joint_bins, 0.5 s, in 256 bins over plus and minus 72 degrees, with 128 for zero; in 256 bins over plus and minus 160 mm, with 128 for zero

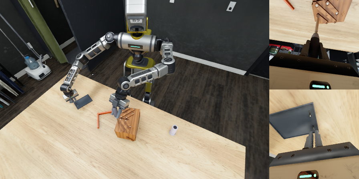R joints 53 51 -59 56 -116 83 -52, 479 -485 34, -8 -12 -99, 80 -59 0, 8. L joints 100 11 -98 64 -98 61 -143, 644 10 294, 52 -19 -83, 34 94 0, 29. Torso joints 426. Base. Camera 969 240 1000, -60 -18 -78, -25 97 -3

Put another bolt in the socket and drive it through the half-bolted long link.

134 116 118 116 115 137 132 20 126 127 127 128 127 126 129 45 128 128 128 128
